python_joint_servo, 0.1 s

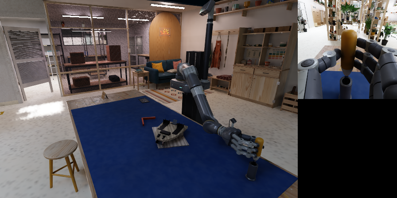R joints -52 80 21 67 122 62 -102, 338 861 186, 1 100 2, 100 -1 0, 28, tips 0 -25 174, 30 26 178, 0 26 178, -30 26 178. Torso joints 813. Base. Camera 1134 1188 690, -47 -82 -33, -86 50 -2
arm.servo_j([-0.916, 1.402, 0.360, 1.165, 2.132, 1.080, -1.780])
arm.gripper.move(0.028)
arm.move_thumb(0.000, -0.025, 0.174)
arm.move_index(0.030, 0.026, 0.178)
arm.move_middle(0.000, 0.026, 0.178)
arm.move_ring(-0.030, 0.026, 0.178)
torso.move(0.813)
base.move(0.000, 0.000, 0.000)

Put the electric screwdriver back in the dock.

arm.servo_j([-0.923, 1.450, 0.356, 1.122, 2.122, 1.091, -1.782])
arm.gripper.move(0.013)
arm.move_thumb(0.000, -0.003, 0.165)
arm.move_index(0.030, 0.013, 0.173)
arm.move_middle(0.000, 0.014, 0.174)
arm.move_ring(-0.030, 0.012, 0.173)
